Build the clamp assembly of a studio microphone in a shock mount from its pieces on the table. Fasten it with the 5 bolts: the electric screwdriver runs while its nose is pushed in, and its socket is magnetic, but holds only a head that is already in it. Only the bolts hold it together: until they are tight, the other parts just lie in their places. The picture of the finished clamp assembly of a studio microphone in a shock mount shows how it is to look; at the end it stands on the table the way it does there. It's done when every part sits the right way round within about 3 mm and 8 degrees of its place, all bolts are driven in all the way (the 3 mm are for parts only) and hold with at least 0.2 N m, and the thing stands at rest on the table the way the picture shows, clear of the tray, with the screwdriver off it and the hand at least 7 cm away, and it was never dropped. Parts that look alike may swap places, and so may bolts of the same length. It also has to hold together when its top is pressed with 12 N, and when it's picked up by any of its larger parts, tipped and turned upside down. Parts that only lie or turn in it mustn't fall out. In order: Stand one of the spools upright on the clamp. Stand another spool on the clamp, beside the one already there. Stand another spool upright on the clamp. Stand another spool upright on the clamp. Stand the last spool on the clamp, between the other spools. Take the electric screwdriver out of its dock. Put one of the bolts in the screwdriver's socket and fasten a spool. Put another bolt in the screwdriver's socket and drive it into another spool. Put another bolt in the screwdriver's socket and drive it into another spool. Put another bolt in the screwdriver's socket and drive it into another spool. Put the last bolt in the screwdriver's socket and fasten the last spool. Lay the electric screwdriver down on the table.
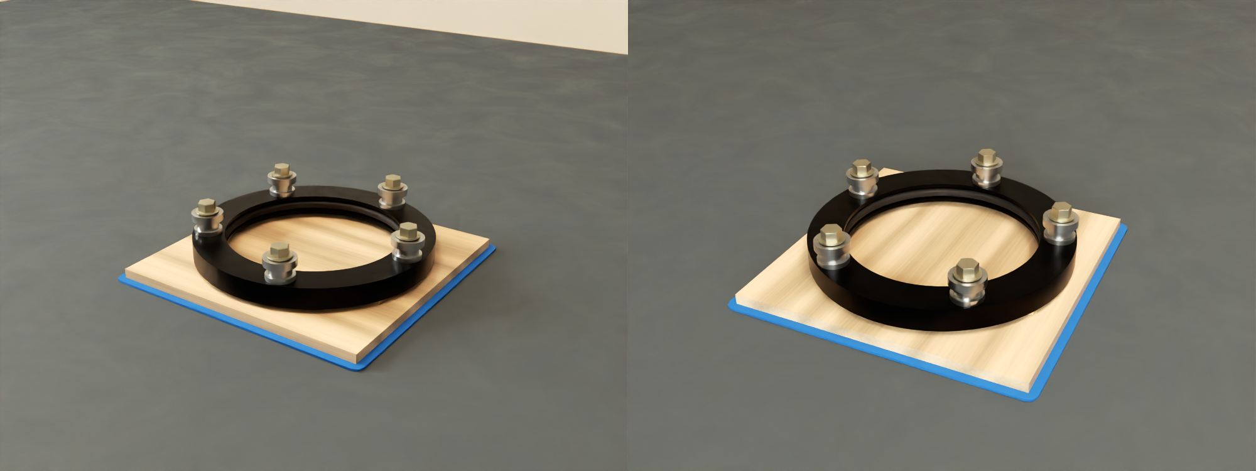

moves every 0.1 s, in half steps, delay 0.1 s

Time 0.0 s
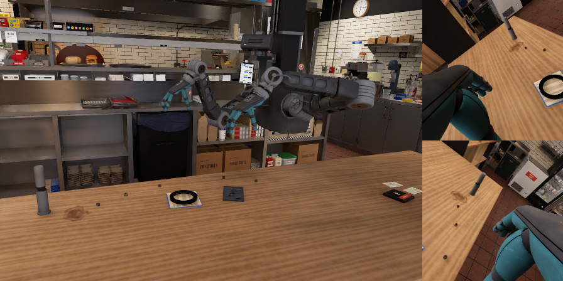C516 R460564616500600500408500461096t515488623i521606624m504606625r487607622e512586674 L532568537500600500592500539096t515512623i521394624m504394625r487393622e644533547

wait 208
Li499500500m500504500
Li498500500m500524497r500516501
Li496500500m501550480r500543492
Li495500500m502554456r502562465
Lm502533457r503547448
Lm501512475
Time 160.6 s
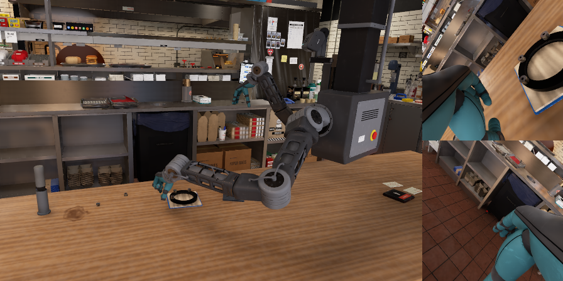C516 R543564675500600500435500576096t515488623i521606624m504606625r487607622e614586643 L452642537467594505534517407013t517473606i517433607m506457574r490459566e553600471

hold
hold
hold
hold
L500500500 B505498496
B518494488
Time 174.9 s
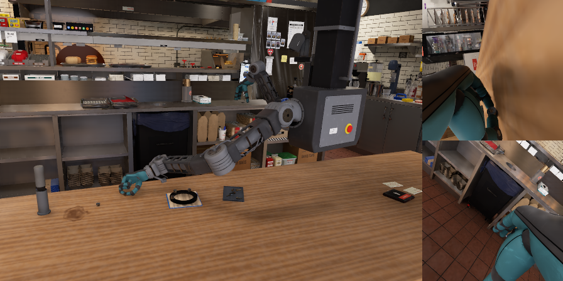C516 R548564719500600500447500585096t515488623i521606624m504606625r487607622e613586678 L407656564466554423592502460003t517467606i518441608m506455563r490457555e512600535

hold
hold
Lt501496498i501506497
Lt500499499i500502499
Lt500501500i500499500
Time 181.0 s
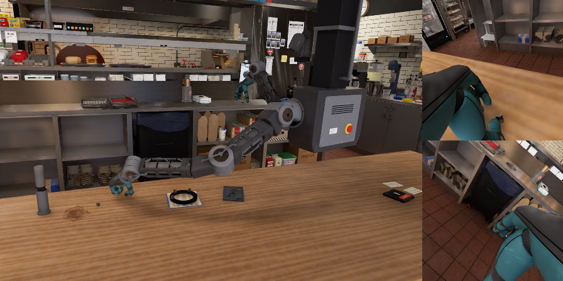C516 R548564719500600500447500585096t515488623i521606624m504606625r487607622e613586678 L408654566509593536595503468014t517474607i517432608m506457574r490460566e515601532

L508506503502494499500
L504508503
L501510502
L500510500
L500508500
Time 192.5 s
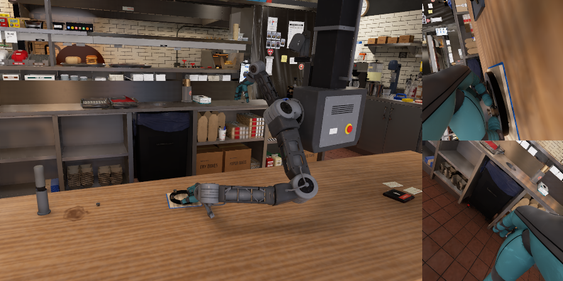C516 R548564719500600500447500585096t515488623i521606624m504606625r487607622e613586678 L476651550420549535460500408012t518472606i518434608m507456565r490458558e590621520

Lm500500506r500501505
Lm500500505r500501505
Lm500501504r500501504
hold
hold
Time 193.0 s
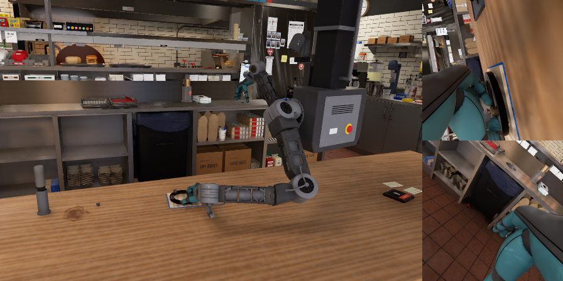C516 R548564719500600500447500585096t515488623i521606624m504606625r487607622e613586678 L476651550420549535460500408012t518473606i517434608m507457574r490459566e590621520

Lm500500501
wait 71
L501498502
L501492502
L500484500
L501480497
L500480500
L498484501
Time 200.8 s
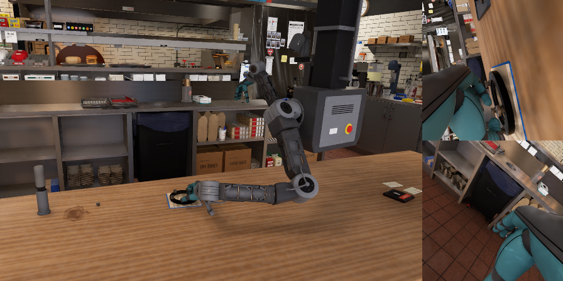C516 R548564719500600500447500585096t515488623i521606624m504606625r487607622e613586678 L476648550420549535460500408012t518473606i517434608m507457574r490459566e590620519

L498488501
hold
hold
hold
hold
hold
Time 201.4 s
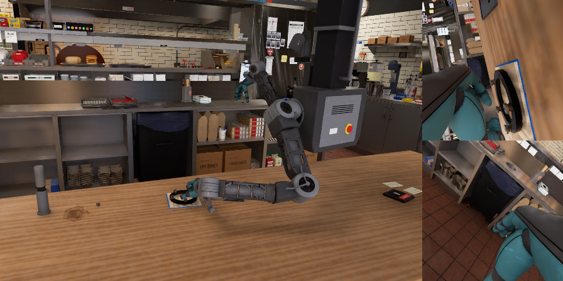C516 R548564719500600500447500585096t515488623i521606624m504606625r487607622e613586678 L475645550420549535460500408012t518473606i517434608m507457574r490459566e590620519

Lt500502503i500497504m499500502
Lt500510512i500487513m499497517
Lt502524518i500472517m498478541
Lt499530514i505470511m500455544
Lt498527505i505479503m501446531
Lt497516499i506492499m502462511
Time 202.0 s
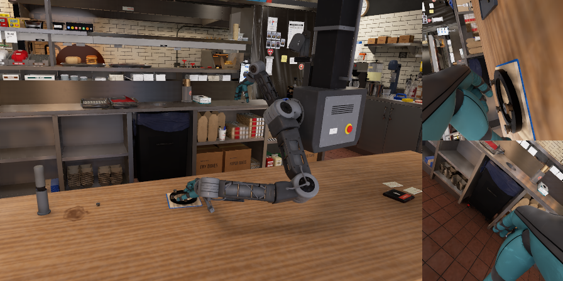C516 R548564719500600500447500585096t515488623i521606624m504606625r487607622e613586678 L475645550420548535460500408072t518500625i520402625m505426621r490459566e590620519

Lt498508498i503495499m501478501
hold
hold
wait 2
Lt500492501i500504501m500505500
L495498498501498497500t500483501i500512501m500513500
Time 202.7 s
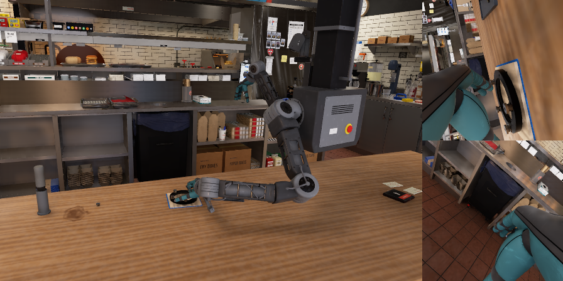C516 R548564719500600500447500585096t515488623i521606624m504606625r487607622e613586678 L476645550420549535460500408096t515512623i524394624m506394625r490459566e590620519

L486496498503494496500t500484501i500514501m500513500
L474492497505486493500t500486500i500511500m500512500
L463490498510478488500t500486500i500511500m500512500
L456488497512472488500t500486500i500511500m500512500
L451488495513470485500t500487500i500511500m500512500
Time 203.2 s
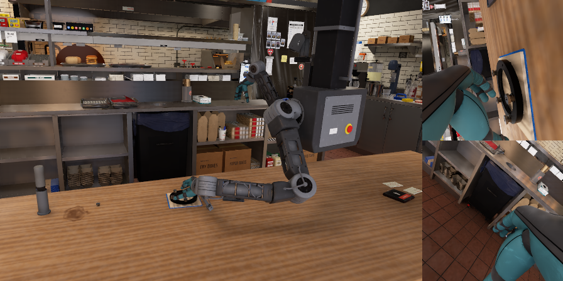C516 R548564719500600500447500585096t515488623i521606624m504606625r487607622e613586678 L470644549420552529470507405063t515490624i524412626m506412625r490459566e587620519

L451490495513470485500t500490500i500511500m500512500
L451492495513470485500t500492500i500512500m500512500
L452494497513470485500t500501500i500502500m500501500
L451494495513470485500t500495499i500503499m500502499r500500498e471496492
L450494493513470485500t501490498i500505499m500505499r500500497
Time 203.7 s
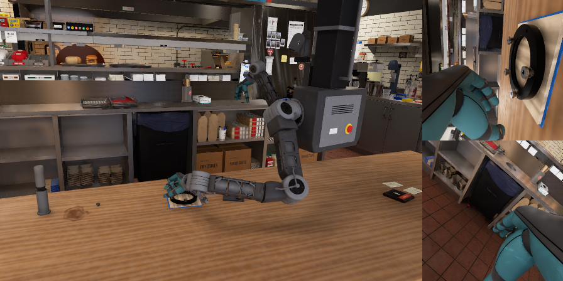C516 R548564719500600500447500585096t515488623i521606624m504606625r487607622e613586678 L457642547422561513500521402032t515476624i524429626m506429625r490459566e580622519

L450496493512470483500t501488498m500507499r500500497
L449496496512468483500i500504499r500500497
L449494496513468485500t500495499i500504499m500503499r500500497
L450496498513470485500t499508502i500499501m500499501r500500504
L448498499513470485500
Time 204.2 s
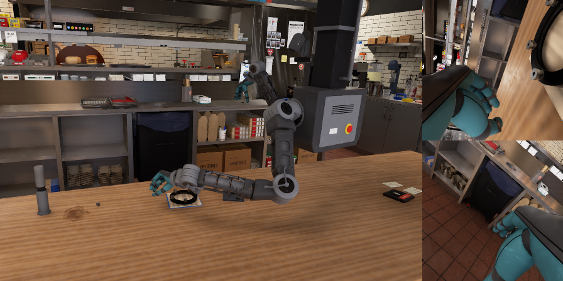C516 R548564719500600500447500585096t515488623i521606624m504606625r487607622e613586678 L442641545432573498534530411014t516464622i524435624m506435624r490459561e568620516

L447498497513470485500i500498501r500500504
L448496494513470485500
L448498494513468485500
L448502494513468485500
L450502493513470485500
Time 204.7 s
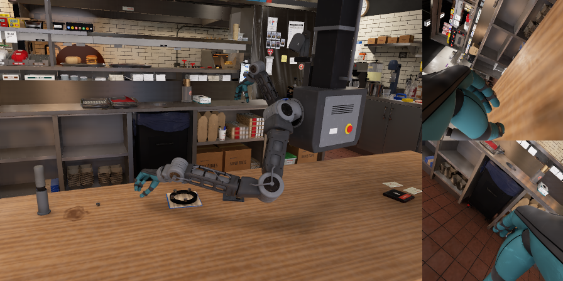C516 R548564719500600500447500585096t515488623i521606624m504606625r487607622e613586678 L429641544443582491560533427025t515473624i524433625m506433625r490460566e557621519

L451500490513470485500
L452500492513470485500
L449500496513470485500
L449502496512470483500
L448504494512468483500
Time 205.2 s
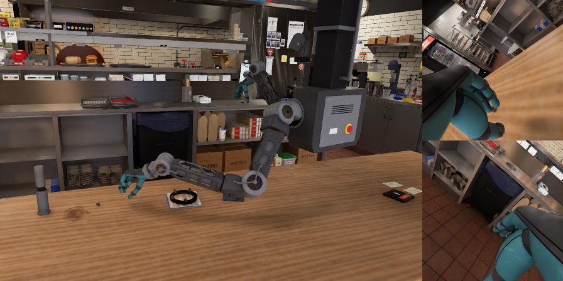C516 R548564719500600500447500585096t515488623i521606624m504606625r487607622e613586678 L415642542461591488584529454025t515473624i524433625m506433625r490460566e539620529

L447506492513468485500
L448506494513470485500
L446506495513470485500
L446508493513470485500
L447510492511470486500
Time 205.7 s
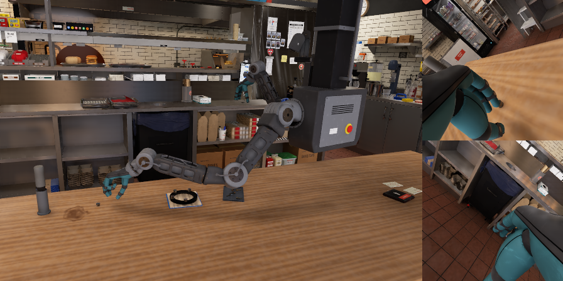C516 R548564719500600500447500585096t515488623i521606624m504606625r487607622e613586678 L402644540478597490596520481025t515473624i524433625m506433625r490460566e524615537

L449512491511470486500
L452512492511472486500
L454512493509476487500
L466510494506482490500
L479506494505488496500
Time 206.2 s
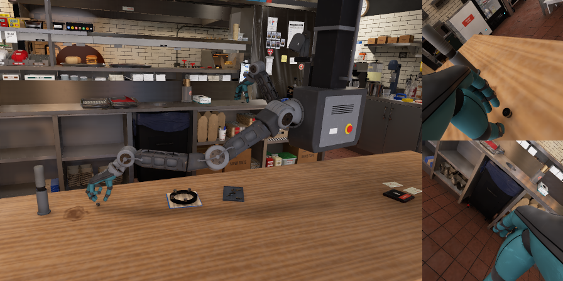C516 R548564719500600500447500585096t515488623i521606624m504606625r487607622e613586678 L389647538494600497599507508025t515473624i524433625m506433625r490460566e506599547

L494504496504494498500
L499502498
L500502500
hold
hold
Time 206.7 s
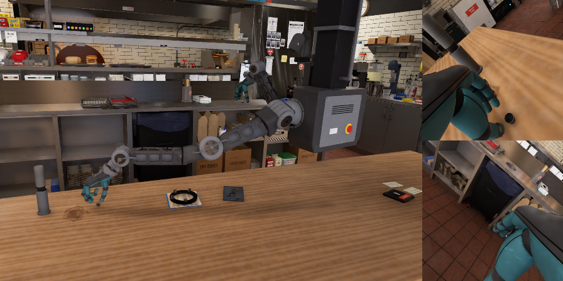C516 R548564719500600500447500585096t515488623i521606624m504606625r487607622e613586678 L386648537496600500599504514025t515473624i524433625m506433625r490460566e502593550

hold
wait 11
L500500504
L501502506
L501504506
L499504507
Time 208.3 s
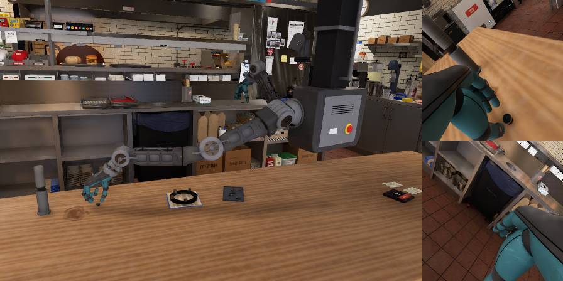C516 R548564719500600500447500585096t515488623i521606624m504606625r487607622e613586678 L387648538496600500599504514025t515473624i524433625m506433625r490460566e502594550

L498504510
L500504509
L502506508
L501508506
L499508507
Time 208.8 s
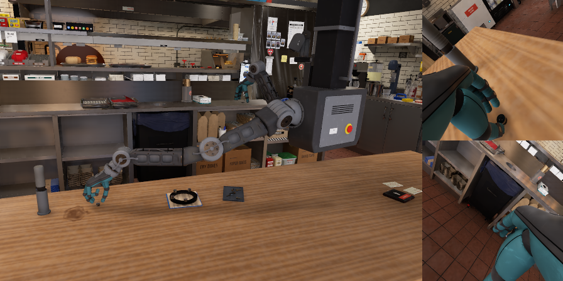C516 R548564719500600500447500585096t515488623i521606624m504606625r487607622e613586678 L387650540496600500599504514025t515473624i524433625m506433625r490460566e502594551

L498508505
L499510503
L500510500
L500508500
L500506500
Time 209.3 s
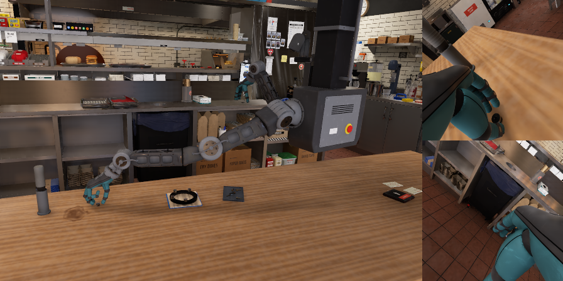C516 R548564719500600500447500585096t515488623i521606624m504606625r487607622e613586678 L386652541496600500599504514025t515473624i524433625m506433625r490460566e502594552

L502506499
L500506500
L500506500
L500500500
L500500500
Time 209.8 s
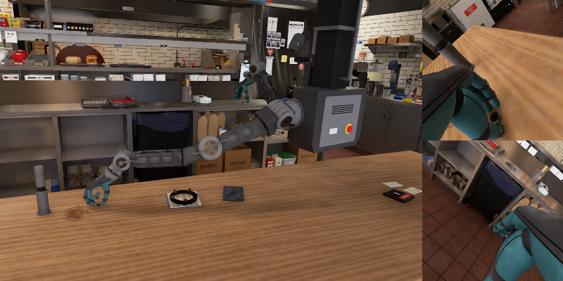C516 R548564719500600500447500585096t515488623i521606624m504606625r487607622e613586678 L386653541496600500599504514026t515474624i524433625m506433625r490460566e501594552

hold
hold
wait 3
Lt500495500i500505500m500504500
hold
Lt500495500i500505500m500505500
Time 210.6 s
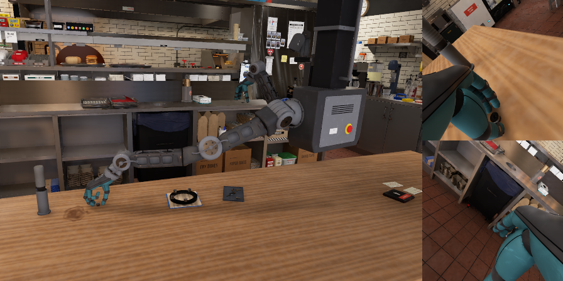C516 R548564719500600500447500585096t515488623i521606624m504606625r487607622e613586678 L386653541496600500599504514021t515471624i524435626m506435625r490460566e501594552

Lt500496500i500505500m500505500
Lt500496500i500505500m500505500
Lt500496500i500505500m500505500
Lt499500500i500506500m501500500
Li500506500m500499500
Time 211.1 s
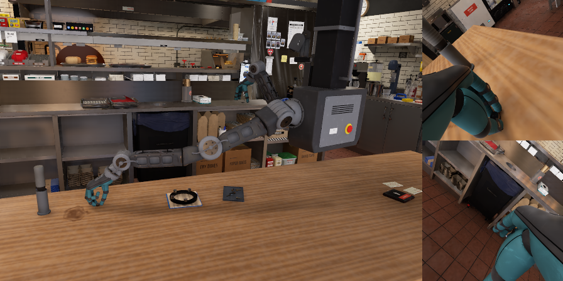C516 R548564719500600500447500585096t515488623i521606624m504606625r487607622e613586678 L386653541496600500599504514010t515467625i524443626m507441626r490460566e501594552

L500502500t500497499i500501499m500502499
Lt501491498i499501499m499505499r500500499
Lt502487497i499502498m500506498r500500497
L500502500t502489497i499504499
Lr500500497
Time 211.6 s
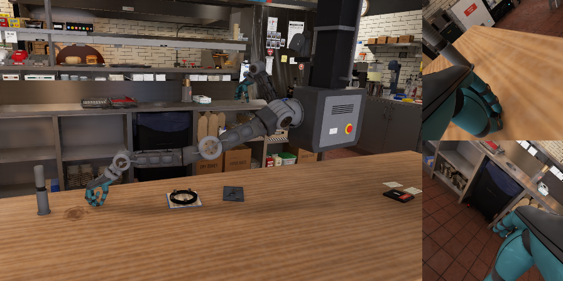C516 R548564719500600500447500585096t515488623i521606624m504606625r487607622e613586678 L386653541496600500599504514008t515466625i524444625m506441626r490459564e501593552

Lt501491497r500500497
Lt500491497i499504498
Lr500500497
Lm499505498
Lr500499497
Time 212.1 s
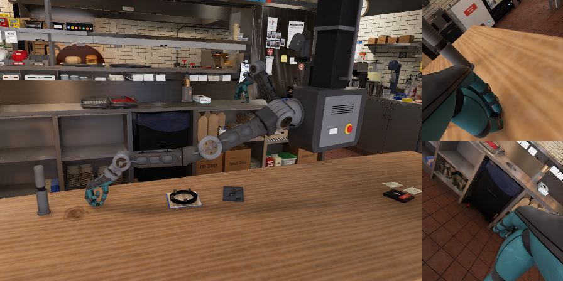C516 R548564719500600500447500585096t515488623i521606624m504606625r487607622e613586678 L386654541496600500599504514008t516466624i524444625m507441626r490459560e501593552

hold
Lr500499498
Lr500499498
hold
Lr499499499
hold
L502498499m500506497r500499500
L502492499
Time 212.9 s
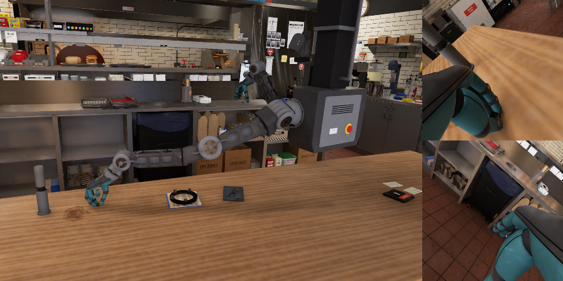C516 R548564719500600500447500585096t515488623i521606624m504606625r487607622e613586678 L386654541496600500599504514008t515465624i524444625m506441626r489457556e501593552

L512484501500506500500
L526474503500512500500m500505498
L546474504500520500500
L563476510500528500500
L574482515499532498500
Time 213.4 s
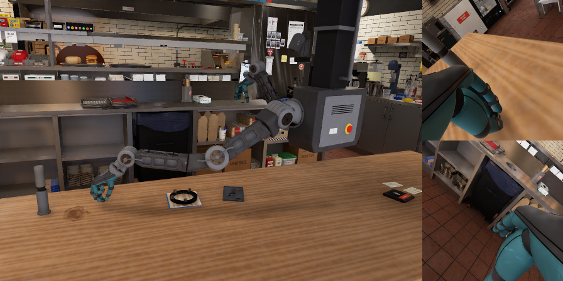C516 R548564719500600500447500585096t515488623i521606624m504606625r487607622e613586678 L394648542496600500600504503008t515466624i524445625m506441625r490457556e508602546

L578486520500534500500i499503499
L580488519502536499500e563540460
L580490514501538497500
L579492511501538497500
L579492515502536499500
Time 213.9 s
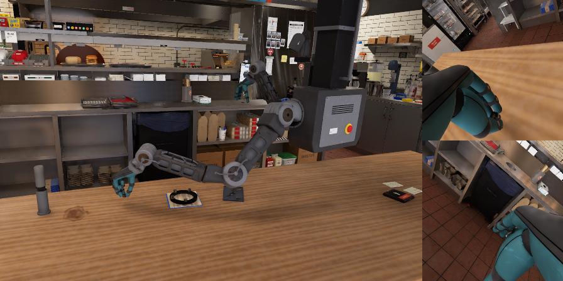C516 R548564719500600500447500585096t515488623i521606624m504606625r487607622e613586678 L415644546496600500595504470008t515466624i523444625m506441625r490457556e526615535

L579494517502536499500
L579494517502536499500
L579496515501536497500
L577498516501538497500
L576500519502538499500m500506497
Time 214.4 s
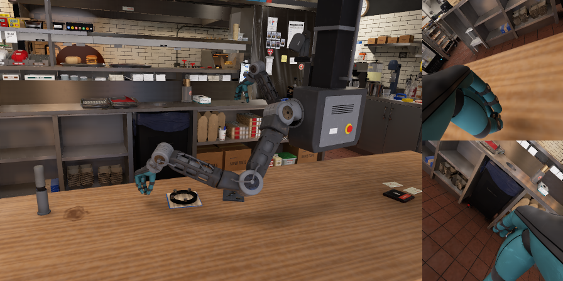C516 R548564719500600500447500585096t515488623i521606624m504606625r487607622e613586678 L437643550497600501580504440008t515466624i523444625m506441625r490457556e540621529

L578502518502536499500
L579504517501536497500
L584504517499536498500t499491498
L585506519502536499500
L582510518502538499500
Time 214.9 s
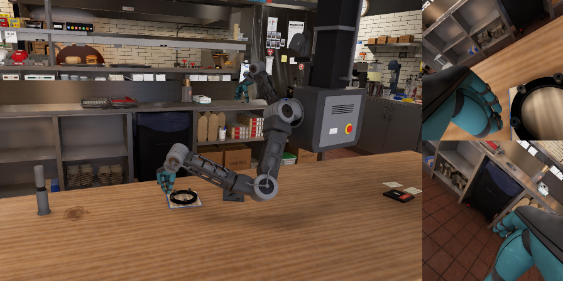C516 R548564719500600500447500585096t515488623i521606624m504606625r487607622e613586678 L459643555497600502556503417008t515466625i523444625m507441625r490457556e554624525

L579510515502538499500t500491497
L576508514501536497500
L574508515501534497500
L570512515502532499500
L555512513502524499500
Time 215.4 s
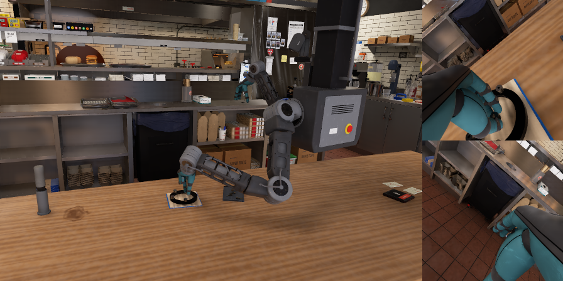C516 R548564719500600500447500585096t515488623i521606624m504606625r487607622e613586678 L481645559498600503525503403008t515466624i523444625m507441625r490457556e567624522

L536508509501516497500
L516504506499510498500
L504502503500504500500
hold
L500500500
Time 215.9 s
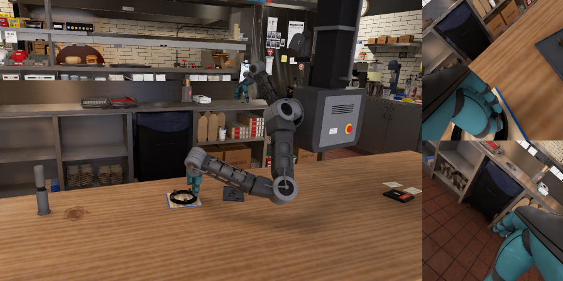C516 R548564719500600500447500585096t515488623i521606624m504606625r487607622e613586678 L488647560499600503514504401008t515466624i523444625m507441625r490457556e572624521

hold
hold
Lt501491498
hold
hold
Lt500490497
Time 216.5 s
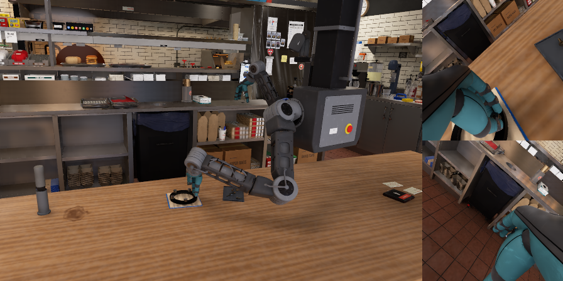C516 R548564719500600500447500585096t515488623i521606624m504606625r487607622e613586678 L488647560499600504514504401008t515466625i523444625m507442625r490457556e572624521

hold
Lt500491497
hold
hold
hold
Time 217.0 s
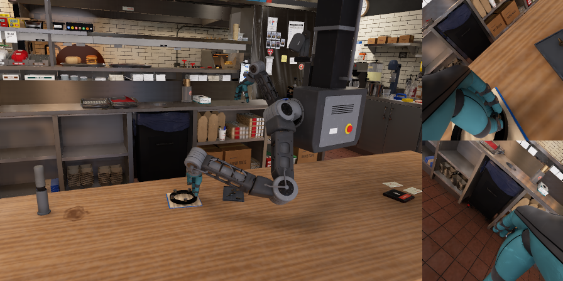C516 R548564719500600500447500585096t515488623i521606624m504606625r487607622e613586678 L488647560499600504514504401008t515466624i523444625m507442625r490457556e572624521

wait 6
L501500502
L501502502
L501506502i500502500
L501508502
L501506502
L501504502i499503499
L498506501
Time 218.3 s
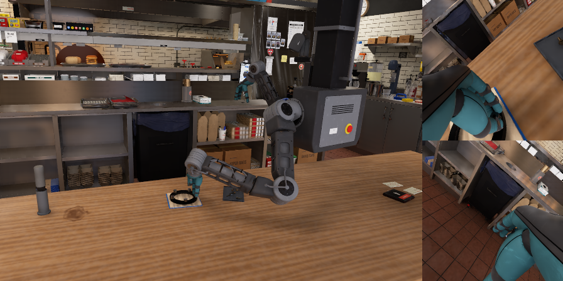C516 R548564719500600500447500585096t515488623i521606624m504606625r487607622e613586678 L488648561499600504514504401008t515466624i524444626m507441625r490457556e573624521

L498506501
L500506500
L500500500
hold
hold
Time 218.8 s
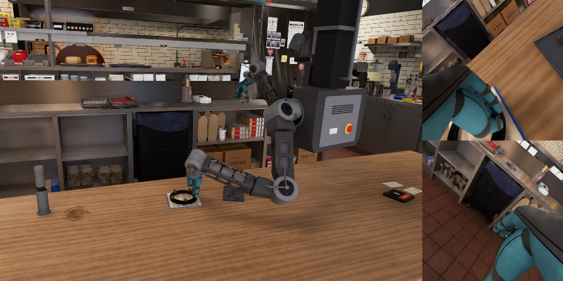C516 R548564719500600500447500585096t515488623i521606624m504606625r487607622e613586678 L488649561499600503514504401008t516466624i524444626m507441625r490457556e573624521

hold
hold
hold
Lt499492498m499505498
Lt500496499i500501499m500502499
Lt500501500i500499500m500499500
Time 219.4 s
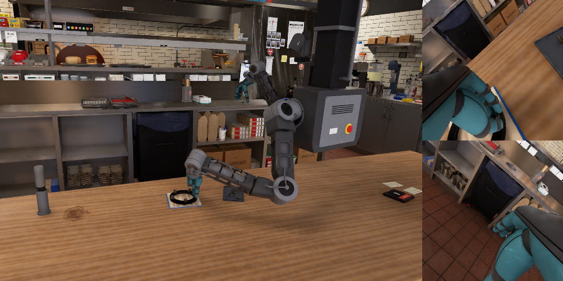C516 R548564719500600500447500585096t515488623i521606624m504606625r487607622e613586678 L488649561499600504514504401008t516466624i524444626m506441625r490457556e573624521

Lt500503500i500497500m501497500
Lt500505500i500495500m500496500
Lt500508500i500489500m500493500r500501503
Li500492500m500495500r500501505
Lt500506500r500501505
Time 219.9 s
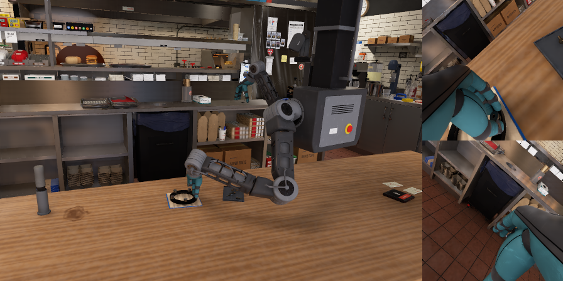C516 R548564719500600500447500585096t515488623i521606624m504606625r487607622e613586678 L488649561499600504514504401018t515471624i524438625m507436625r490457556e573624521

Lt500502500r500501505
Lt500498500r500501505
Lr500502504
hold
Lt499498500
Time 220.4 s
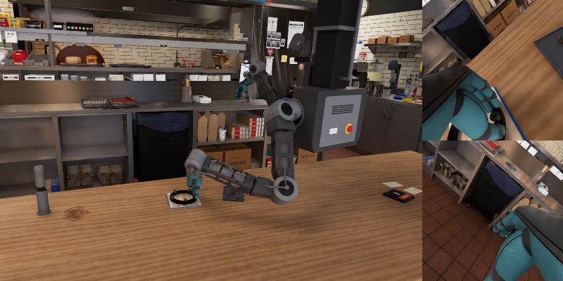C516 R548564719500600500447500585096t515488623i521606624m504606625r487607622e613586678 L488649561499600504514504401026t515474625i524433625m507433625r490459565e573624521

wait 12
Lt500500499
hold
hold
hold
Lt500500501
hold
hold
hold
hold
hold
hold
hold
hold
hold
hold
Lt500501499
hold
hold
hold
Lt500499501
hold
hold
hold
hold
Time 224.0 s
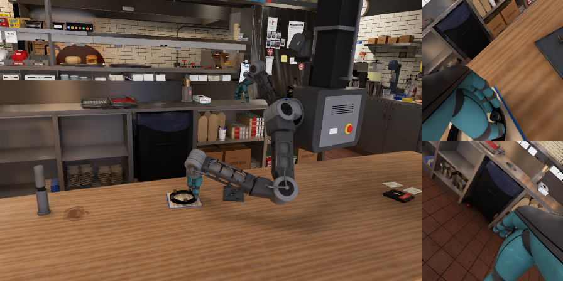C516 R548564719500600500447500585096t515488623i521606624m504606625r487607622e613586678 L488649561499600504514504401024t515473624i524433625m507433625r490460566e573624521

hold
hold
hold
Lt500500499
hold
hold
hold
Lt500500501
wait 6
Lt500500499
hold
hold
hold
Lt500500501
hold
hold
hold
hold
hold
L500500500t500501499
L500494500
L499486498
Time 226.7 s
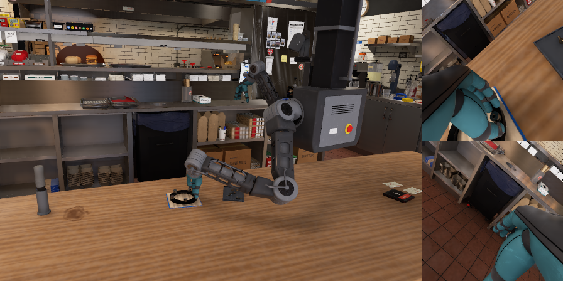C516 R548564719500600500447500585096t515488623i521606624m504606625r487607622e613586678 L488649561499600503514504401024t515473624i524433625m507433625r490460566e573624521

L493472495504496500500
L486460489506492499500t500500501
L473448482513486498500
L462438476517480498500
L455436471521476498500
